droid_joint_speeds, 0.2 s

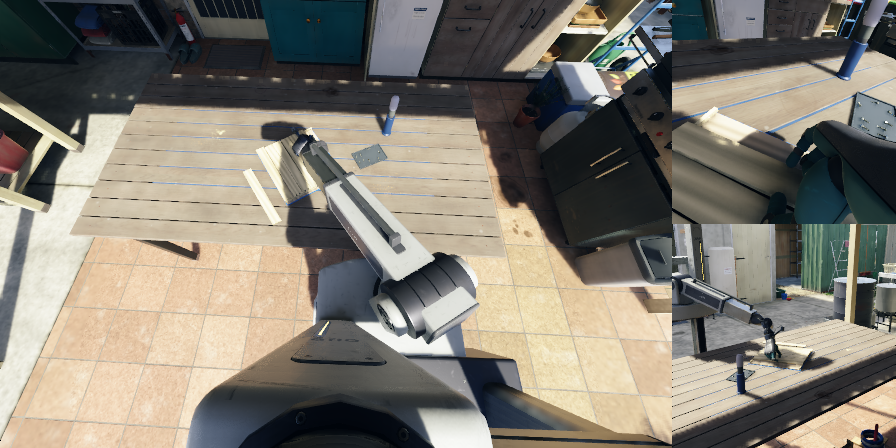R joints -30 70 171 -35 -53 114, 703 298 18, 26 35 -90, 55 -82 -17, 13, tips 18 24 105, 18 72 105, 7 33 70, -8 29 64, -17 31 56. Torso joints 690. Base. Camera 10 174 884, 36 1 -93, 3 -100 0

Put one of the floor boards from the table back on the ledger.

[0.00, 0.02, -0.011, 0.01, -0.02, -0.01, 1.00, 0.000, 0.000, 0.000, 0.000, 0.000, 0.000, 0.000, 0.000, 0.000, 0.000, 0.000, 0.000, 0.000, 0.000, 0.000, 0.000, 0.000, 0.000, 0.00]
